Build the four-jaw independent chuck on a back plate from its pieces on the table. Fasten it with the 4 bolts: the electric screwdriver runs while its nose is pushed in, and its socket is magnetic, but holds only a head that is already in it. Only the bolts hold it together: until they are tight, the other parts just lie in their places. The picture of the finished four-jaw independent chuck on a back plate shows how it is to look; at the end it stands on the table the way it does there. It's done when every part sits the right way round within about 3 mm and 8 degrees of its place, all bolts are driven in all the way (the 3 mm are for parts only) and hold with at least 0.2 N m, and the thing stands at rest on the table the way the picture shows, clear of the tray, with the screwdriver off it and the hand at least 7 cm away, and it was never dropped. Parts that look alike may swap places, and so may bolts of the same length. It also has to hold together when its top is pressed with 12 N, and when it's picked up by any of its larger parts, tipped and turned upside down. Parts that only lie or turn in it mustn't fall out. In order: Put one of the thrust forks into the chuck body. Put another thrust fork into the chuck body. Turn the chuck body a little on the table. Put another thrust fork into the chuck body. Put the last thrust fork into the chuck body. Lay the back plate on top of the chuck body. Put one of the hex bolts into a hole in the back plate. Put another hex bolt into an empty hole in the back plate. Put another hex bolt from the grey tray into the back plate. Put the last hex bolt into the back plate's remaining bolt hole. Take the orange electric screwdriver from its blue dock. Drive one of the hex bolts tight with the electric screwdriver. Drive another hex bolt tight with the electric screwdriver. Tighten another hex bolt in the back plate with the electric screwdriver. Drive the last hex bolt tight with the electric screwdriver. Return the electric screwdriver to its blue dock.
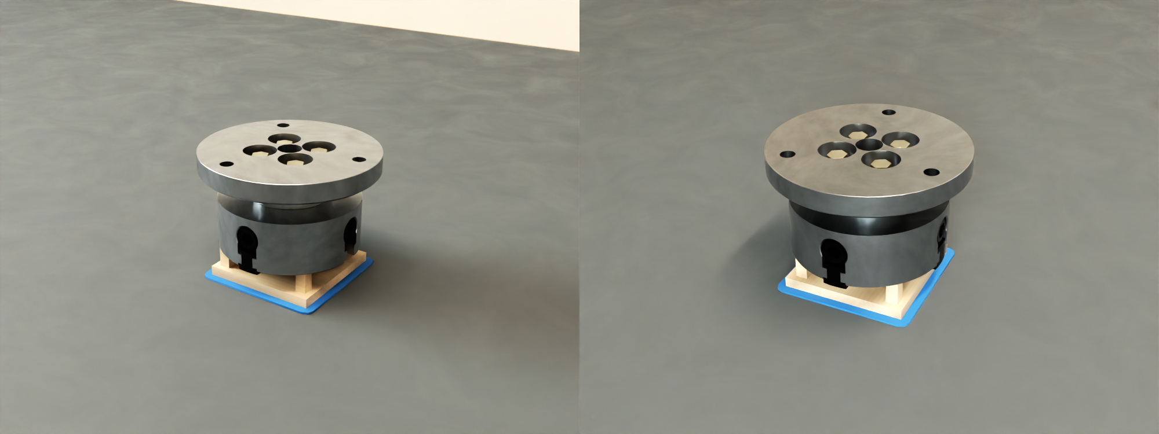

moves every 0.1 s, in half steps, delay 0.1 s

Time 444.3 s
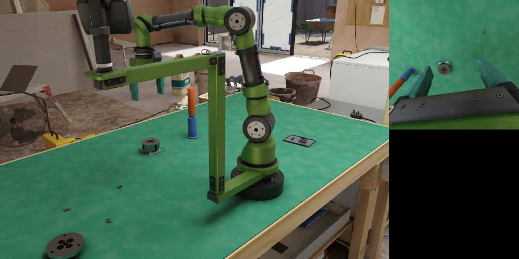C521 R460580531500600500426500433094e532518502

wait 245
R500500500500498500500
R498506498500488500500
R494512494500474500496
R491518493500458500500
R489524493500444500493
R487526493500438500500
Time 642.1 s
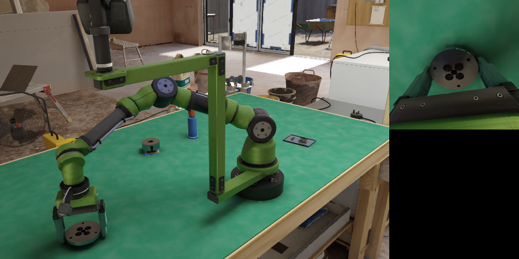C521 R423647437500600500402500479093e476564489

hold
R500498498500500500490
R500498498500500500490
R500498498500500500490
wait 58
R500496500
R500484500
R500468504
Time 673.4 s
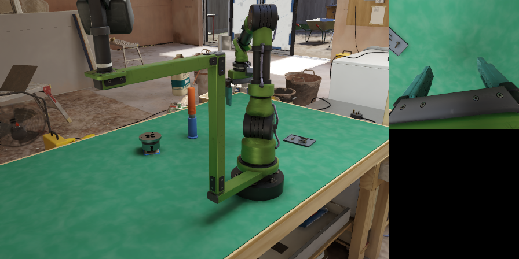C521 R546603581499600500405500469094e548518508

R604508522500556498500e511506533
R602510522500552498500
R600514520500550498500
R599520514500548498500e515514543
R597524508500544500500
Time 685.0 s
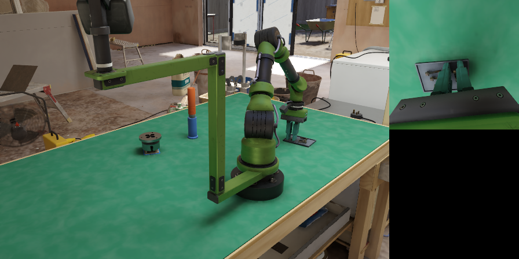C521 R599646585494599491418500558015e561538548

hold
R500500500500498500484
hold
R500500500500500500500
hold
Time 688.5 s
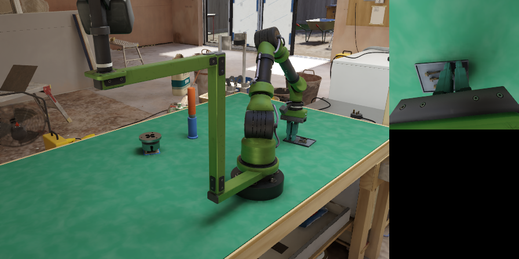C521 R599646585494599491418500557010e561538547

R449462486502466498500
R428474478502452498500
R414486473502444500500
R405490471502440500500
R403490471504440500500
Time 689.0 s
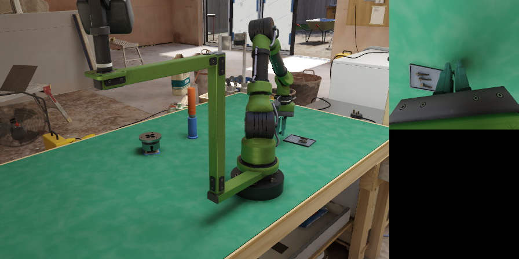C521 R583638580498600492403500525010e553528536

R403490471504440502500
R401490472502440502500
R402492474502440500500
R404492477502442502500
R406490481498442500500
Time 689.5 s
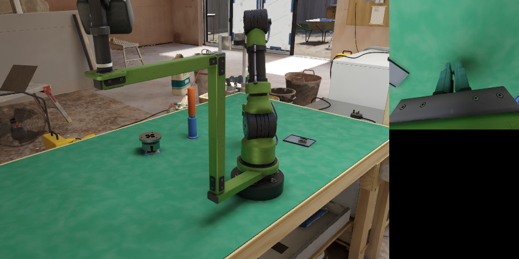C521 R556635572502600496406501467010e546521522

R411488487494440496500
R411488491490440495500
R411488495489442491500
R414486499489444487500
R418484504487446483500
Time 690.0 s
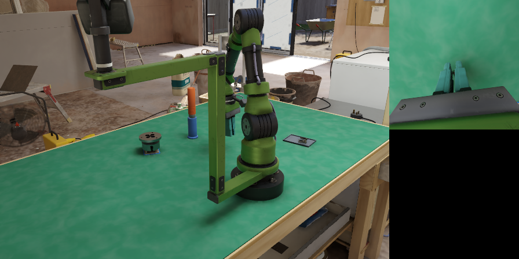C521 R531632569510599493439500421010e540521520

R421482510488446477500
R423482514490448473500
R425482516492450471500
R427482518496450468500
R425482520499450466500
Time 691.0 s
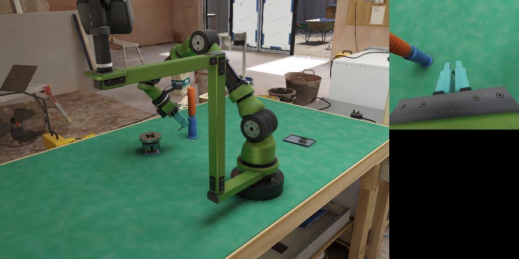C521 R487622576562576520533497406010e506537529

R421482512518450471500
R416480509520450472500
R418486504522450474500
R424494502522454478500
R444510498517466485500
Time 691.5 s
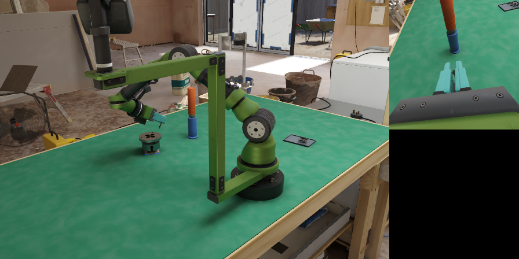C521 R464618579561550561572496431010e490547519

R464524497511478491500
R484524499506490496500
R496518500
hold
hold
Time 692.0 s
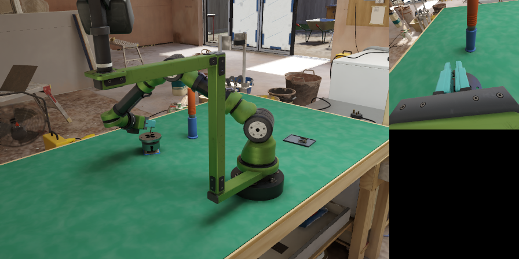C521 R455622579552539576583496445010e484553515

R502500498500500500500
hold
R500500500
hold
hold
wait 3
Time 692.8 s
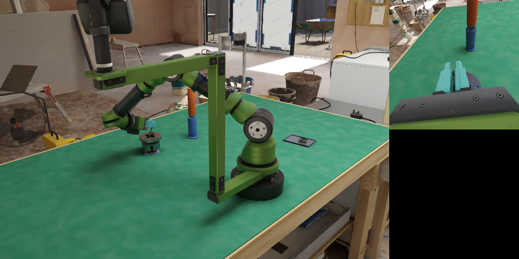C521 R456622579552539576583496445010e484553515

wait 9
R504500498
R510502493
R510506493
R504510496
R502512498
R500510500
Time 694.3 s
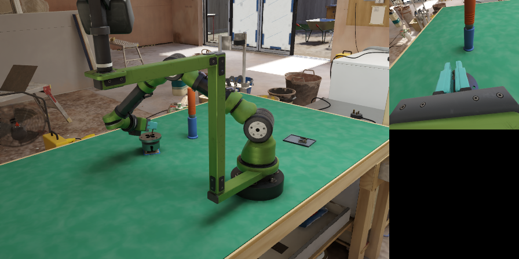C521 R457624578552539576583496445010e484552515

R500508500
R500506500
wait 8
R500502500
hold
R502502502
hold
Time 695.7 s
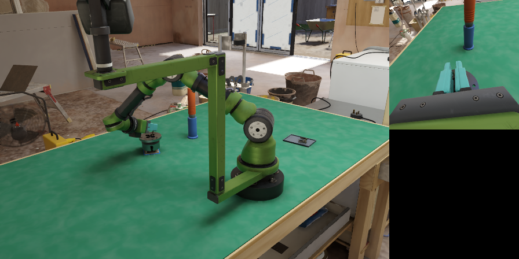C521 R457625578552539576583496445010e484553515

R502504504
hold
R502504504
R502502502502500500500
R502500502504500498500
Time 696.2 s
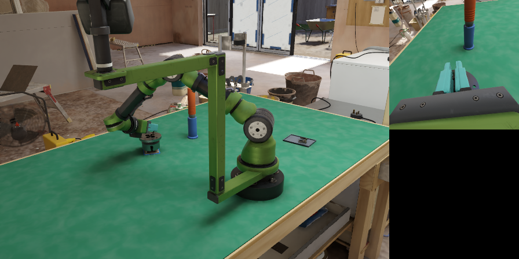C521 R458626578552539576583496445010e484553515

R500500500510498493500
R498500498515498489500
R496500496519500486500
R496502496519500488500
R498502496513498493500
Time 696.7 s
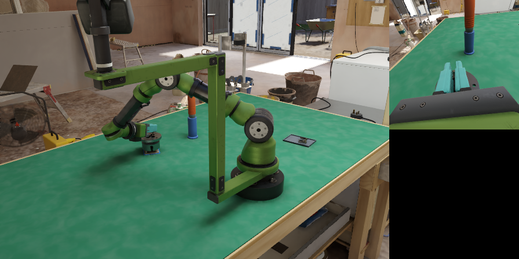C521 R457625577554525580583495445010e480558512

hold
hold
R500500502
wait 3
R500500500502500498500
R500500500506500496500
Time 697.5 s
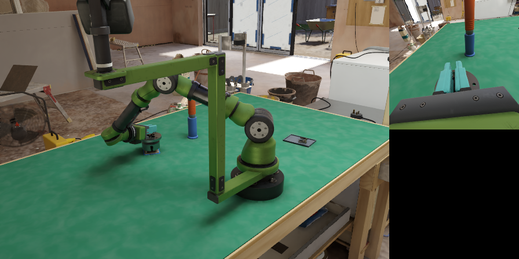C521 R457626577554521582584496446010e479560510

R500502498510500495500
R498504498512500495500
R498504496511500493500
R498504496510500493500
R498506496510498493500
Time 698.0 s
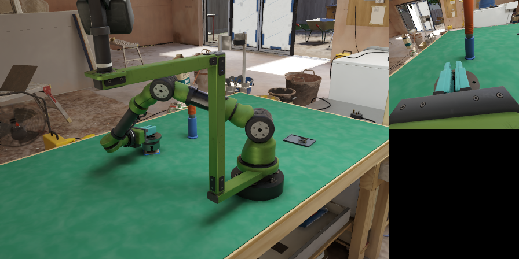C521 R456626576555510583583496445010e476565507

R498504498510498493500
R498504498508500495514
R498502498504500498508
hold
hold
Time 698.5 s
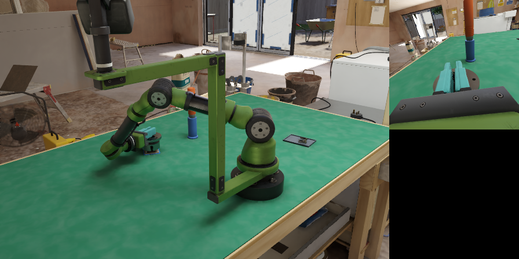C521 R456627576555503584584496445010e474570505

hold
hold
R500498500
R502492500
R502488500500500500540
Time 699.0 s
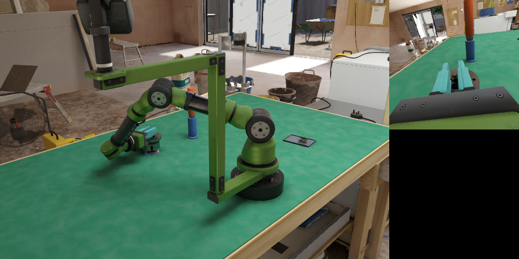C521 R456627575555503584584496446018e474570505

R498488500500500500540
R498490500500500500540
R500494498500500500540
R500498498500500500526
R500500500
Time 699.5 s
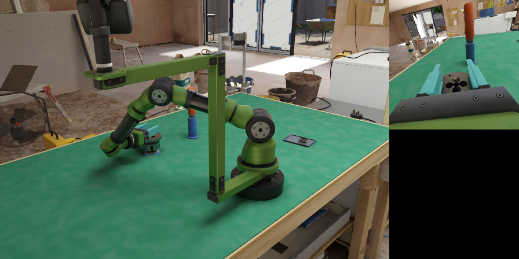C521 R456624575555503584584496446057e475568505

hold
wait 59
R500492500
R502480502500502500500
R524474500494508504500
R554476496489514509500e528444520
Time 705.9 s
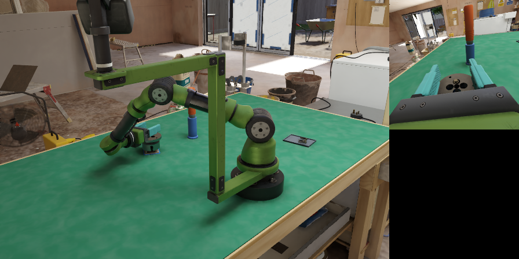C521 R456622576555503583583496445062e475566504

R578486492485522513500
R594502491483528515500
R602512490483530517500
R604512490483530519505
R605514488483530519500
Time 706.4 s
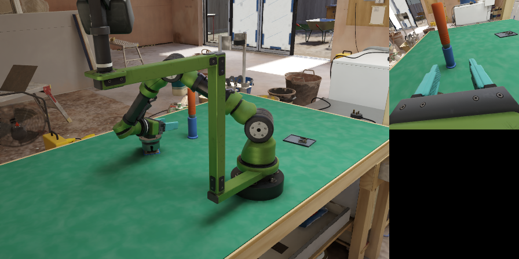C521 R477620574569522569571497429062e485550512

R608516490486530521500
R608514492488530521500
R606510492488530523505
R604510492488530523497
R602510496490528523500
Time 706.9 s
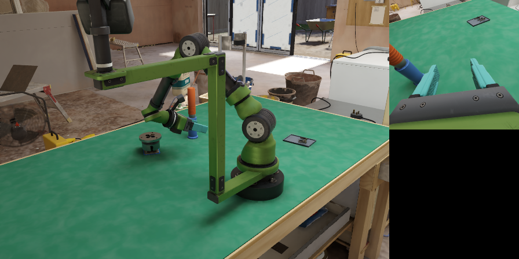C521 R507624571578545543549499413067e502536520

R598512500490528525500
R595512505492530527500
R593510511494532527500
R594508517494530527500
R594504523496530526500
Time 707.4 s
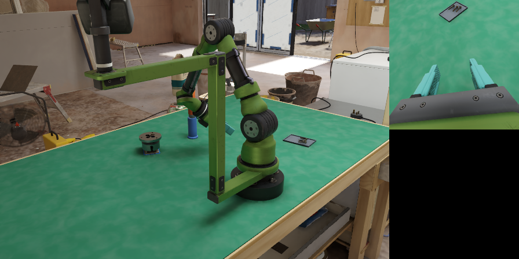C521 R535627572573566516522500402064e521527524

R591500529498530526500
R589498531500528526500
R587498533500528526500
R588500527502528526500
R592502517504528524500
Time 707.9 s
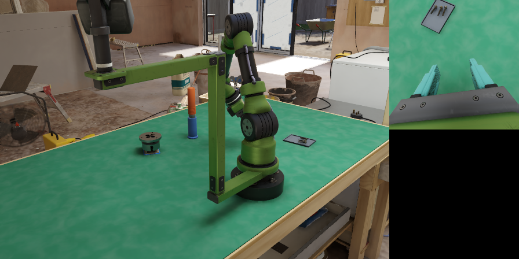C521 R560628579555583496493500400064e535524527

R595500509504528524500
R595502505506526524500
R592502499508526521500
R592502493508524521500
R593500487510524521500
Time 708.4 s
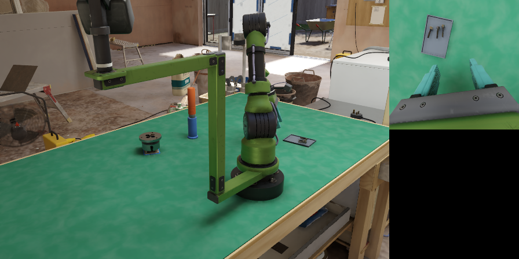C521 R586628582532594489467500405064e548525531

R593502483510526519500e545510509
R585506479509524517500e533514517
R573512480509520515500e528516520
R553524484507514511500e522518524
R529540488504508506500
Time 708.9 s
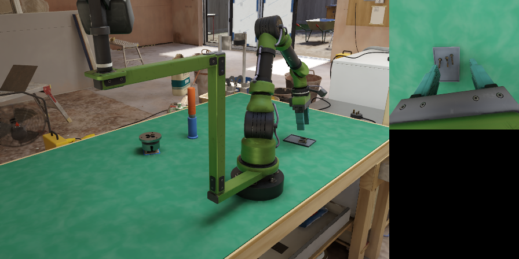C521 R610630577512599492447500415064e560528535

R513538493e506516524
R504526498
R500514500500500500500
Re496504506
hold
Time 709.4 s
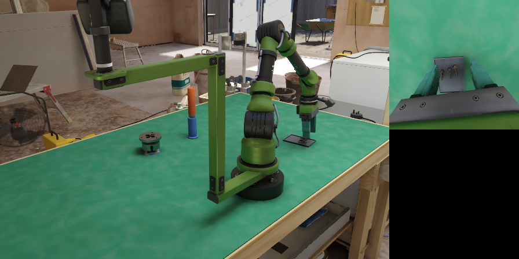C521 R614638575509599494444500417064e562532540

hold
hold
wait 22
R500502500500500500480
R502506500
R504512500500500500460e499508510
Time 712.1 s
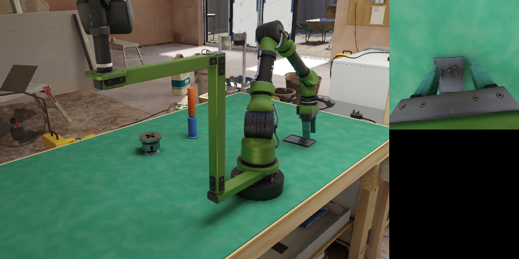C521 R614638575509599494444500417064e562532541

R506514498500500500460
R504516496500500500460e497510514
R504516496500500500460
R506516496500500500473e499510512
R504518498
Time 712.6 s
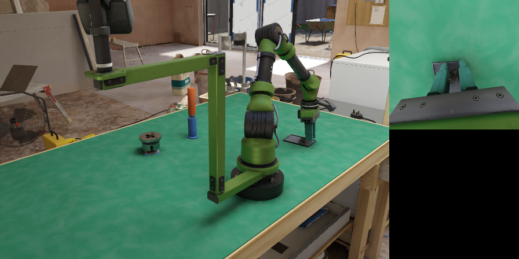C521 R616642574509599494444500417016e562535544

R502520500e499512514
R502516500
R500512502500500500513
hold
hold
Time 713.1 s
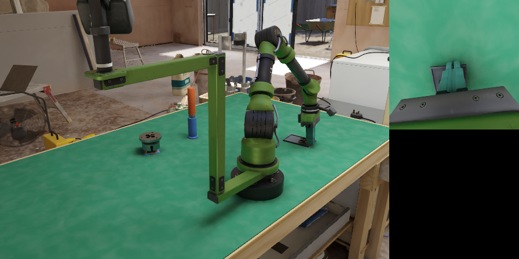C521 R616646574508599494444499417003e562537547

hold
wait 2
R498500500
R494500502
R490500505
R489500507
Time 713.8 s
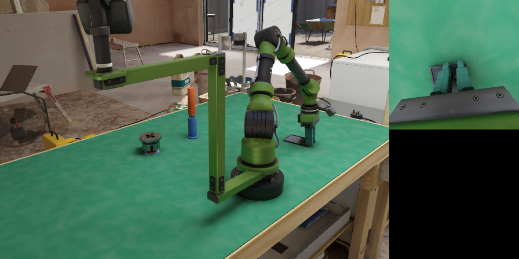C521 R615646575508599494444500417016e562537547

R490502507
hold
R498504502
R500504500500500500484
R500502500
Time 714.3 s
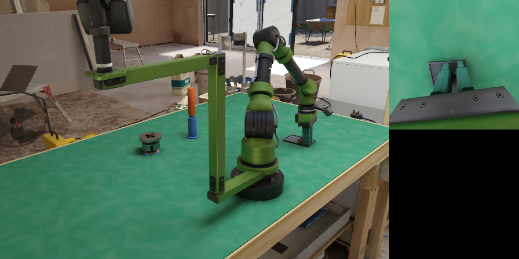C521 R613647576508599494444500417016e561538548

hold
hold
hold
R500500500
hold
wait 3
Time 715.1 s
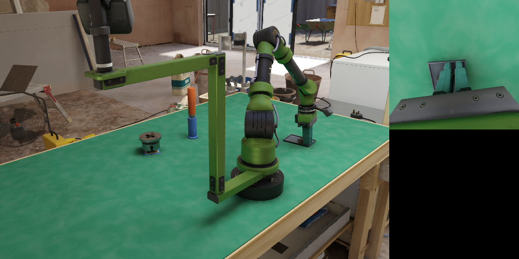C521 R613647576508599494444500417010e561538548

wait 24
R500496500
R498486500
R488474503500498500500
R463466511502492502500
R437466519502486502500
R417478522500480502500
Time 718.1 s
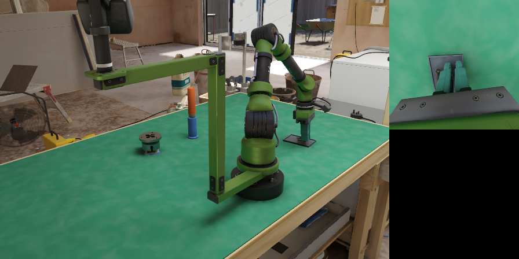C521 R610642577508600495446500416010e558534544

R408490523500476502500
R401494520500476504500
R401494514500476504500
R396496508502474504500e462484473
R396496502502474504500
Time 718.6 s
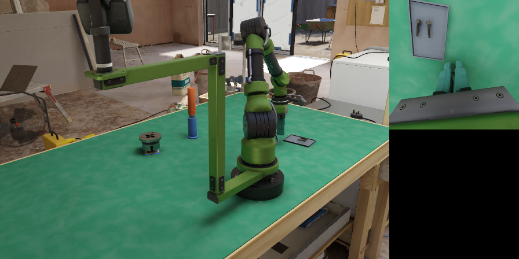C521 R584638582507600497465500406010e547528537

R395496494500474504500
R399494486500474504500
R404494475500472504500
R409494469500470504500
R411490465498470500500
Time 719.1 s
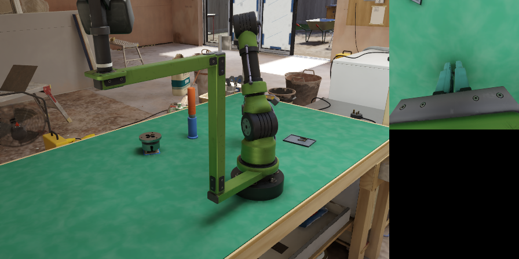C521 R556637579504600500491500400010e539524527

R411484467500470494500
R410482473501470490500
R406484477501470486500
R407482485503472482500
R407480493506472477500
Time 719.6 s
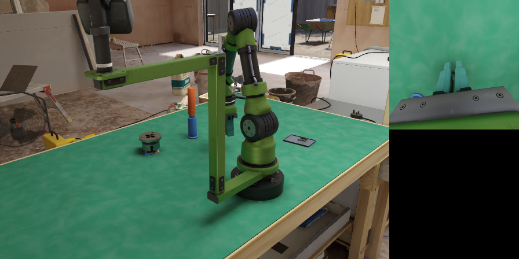C521 R530633571512599502520500402010e534520516

R408480497508472471500
R408480503511472467500
R406480509515472467500
R404480509517472467500e421530490
R404478509519472466500
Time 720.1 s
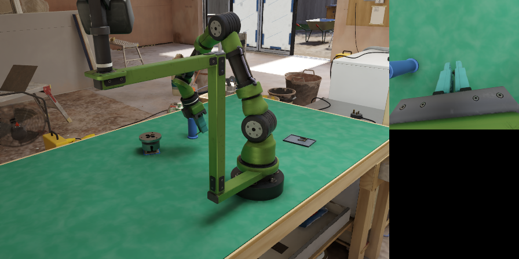C521 R504627571536591518546499411010e520524514

R402478510521472466500
R402478508523472466500
R402480504526472468500
R400482502528472470500
R402486500530472472500
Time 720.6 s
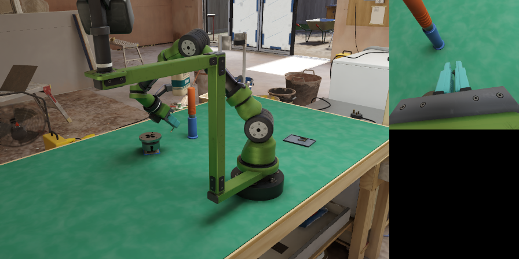C521 R477621573554569548567498426010e497536509

R409486497530472476500
R421490496527474480500
R442506499519482484500
R462522501511490491500
R482524501506494496500
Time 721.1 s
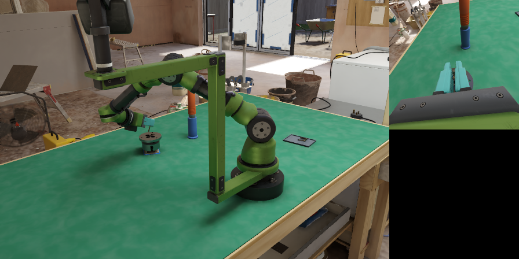C521 R454618573552542574582498443010e482552500

R494518500
R500510500
hold
hold
hold
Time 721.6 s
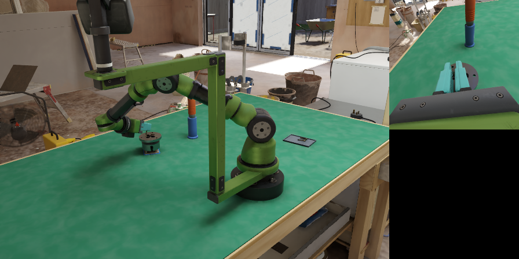C521 R452622573551539577584498445010e479556499

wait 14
R504502496
R509502491
R508506493
R504510496
R502512498
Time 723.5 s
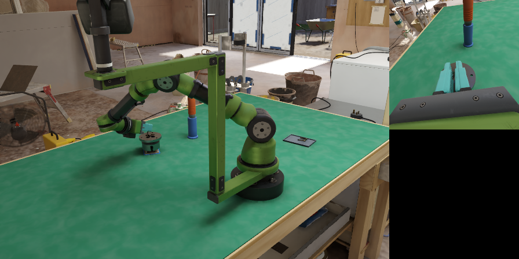C521 R453623572551539577584498445010e480555499

R500510500
R500508500
R500506500
hold
hold
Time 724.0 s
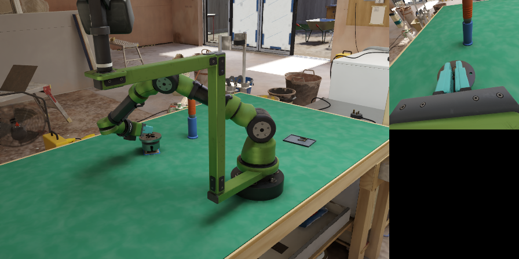C521 R453625571551538577584498445010e479557499

hold
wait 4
R500504500
R500502502
R500500504
R502502504
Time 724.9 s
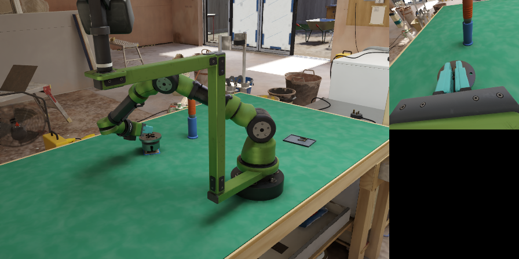C521 R453625572551539577584498445010e479557499

R502502504
hold
R500502502
R500504504
R500504504502500500500
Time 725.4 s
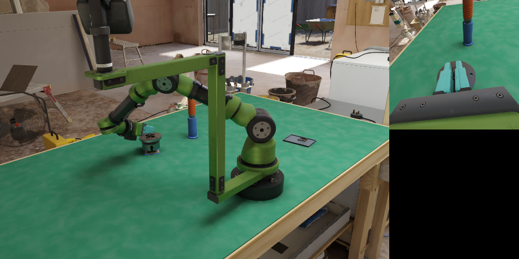C521 R454625572551539577584497445010e479556499

R500502504504500500500
R500502502510500495500
R498500500517500491500
R498500498519498488500
R496502498519498488500
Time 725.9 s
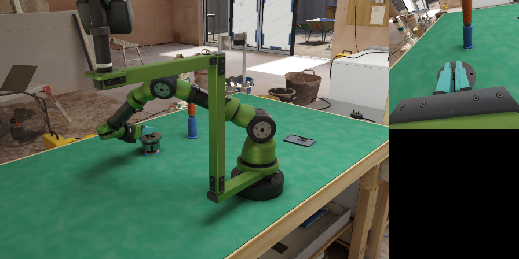C521 R453625572553530579583498445010e477560497

R498502500515500491500
R498502502
hold
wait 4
R500502502504500500500
R500502502508500497500
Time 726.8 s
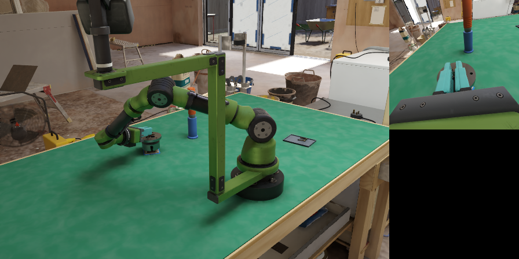C521 R453626571554521581583497445010e475566494

R498504500510498493500
R498504498511498493500
R498506498511500493500
R498506496511500493500
R498504496511500493500
